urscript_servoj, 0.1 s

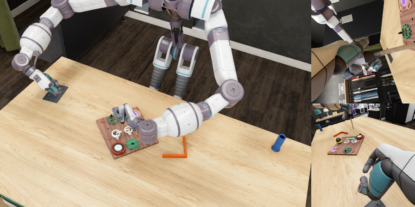R joints 65 68 -61 75 -50 78 136, 581 -452 883, -53 39 -76, 63 77 -5, 3, tips 24 42 134, 27 75 135, 8 54 93. L joints 80 35 -71 79 -31 69 17, 724 -33 1009, 29 -91 -29, 93 35 -15, 0, tips 81 -119 97, 31 -42 82, 8 -45 74. Torso joints 502. Base. Camera 1550 543 2149, -64 -26 -72, -43 90 5
servoj([1.1424, 1.1815, -1.0664, 1.3163, -0.8676, 1.3590, 2.3720]) # right
rq_move(249) # right
set_thumb([0.024, 0.042, 0.134]) # right
set_index([0.027, 0.075, 0.135]) # right
set_middle([0.008, 0.054, 0.093]) # right
servoj([1.4018, 0.6162, -1.2319, 1.3730, -0.5411, 1.2048, 0.2935]) # left
rq_move(255) # left
set_thumb([0.081, -0.119, 0.097]) # left
set_index([0.031, -0.042, 0.082]) # left
set_middle([0.008, -0.045, 0.074]) # left
set_torso([0.502])
set_base([0.000, 0.000, 0.0000])

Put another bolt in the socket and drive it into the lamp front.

servoj([1.1080, 1.2629, -1.0571, 1.3828, -0.9200, 1.3004, 2.2438]) # right
set_index([0.027, 0.076, 0.136]) # right
set_middle([0.008, 0.054, 0.092]) # right
servoj([1.3901, 0.6061, -1.2392, 1.3003, -0.5379, 1.2370, 0.2543]) # left
set_thumb([0.084, -0.118, 0.098]) # left
set_index([0.031, -0.044, 0.078]) # left
set_middle([0.008, -0.049, 0.069]) # left
set_base([0.000, 0.000, 0.0003])
